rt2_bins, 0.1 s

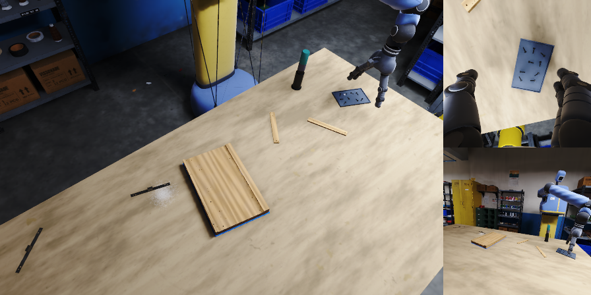R 938 11 88, -3 -15 -99, -95 32 -1, 152, tips 0 -92 177, 15 90 178, -15 91 178. Base. Camera 1316 -1073 954, -47 37 -80, 61 79 1

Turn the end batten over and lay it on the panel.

0 128 128 131 128 128 128 0 128 131 128 128 126 127 128 125 128 128 128 128
